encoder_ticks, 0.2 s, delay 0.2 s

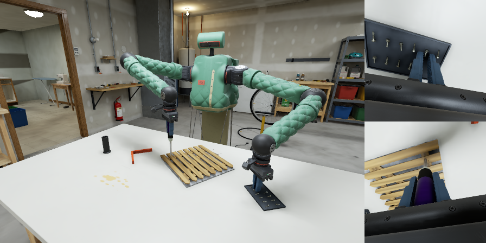R joints 103 21 -114 99 -80 69 -73, 762 32 180, 0 0 -100, -56 -83 0, 29. L joints 70 61 -86 88 -99 76 -20, 803 510 20, 0 0 -100, -73 -68 0, 10. Torso joints 671. Base. Camera 1536 539 539, -83 -46 -31, -48 88 0
3224,2292,749,3170,1135,2837,1218,29,2849,2742,1065,3046,918,2908,1826,10,671,0,0,2048

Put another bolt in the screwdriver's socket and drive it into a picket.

3224,2292,749,3170,1135,2837,1218,19,2846,2742,1065,3045,918,2906,1825,10,671,0,0,2048
